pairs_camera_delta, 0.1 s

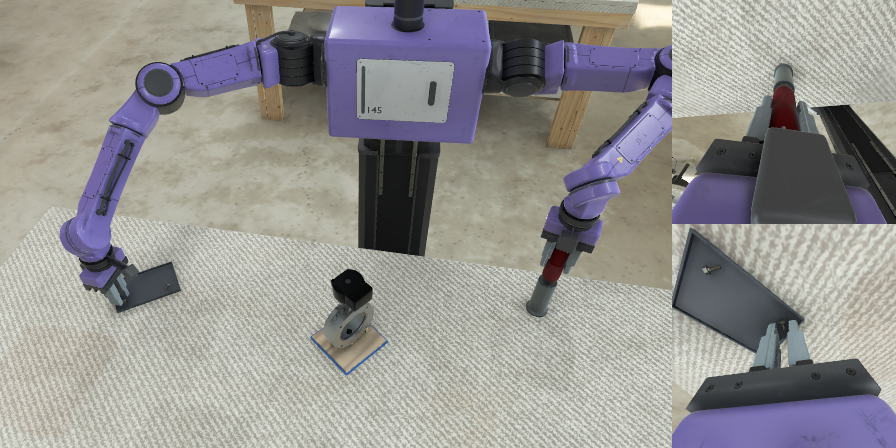R -500 165 1228, 2 69 72, -27 70 -66, 16. L 450 77 1089, 1 69 72, -89 -32 32, 35. Camera 1008, -3 -70 -72

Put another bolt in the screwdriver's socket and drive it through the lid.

R: position x=+2 y=+3 z=+2 rotation rx=-0.2 ry=+0.1 rz=-0.3 | L: position x=+2 y=+0 z=+0 rotation rx=-0.2 ry=+0.4 rz=-0.4 grip=-35
